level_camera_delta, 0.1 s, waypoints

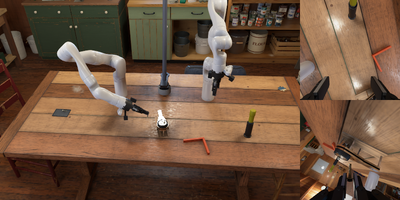R -78 1158 1403, 88 48 -5, -20 45 87, 13. L 361 1009 1415, 0 100 0, -39 0 -92, 81. Camera 2060, -2 60 80, 100 4 0

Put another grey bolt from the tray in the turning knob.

R547497484519511491495 L500500500499500501500
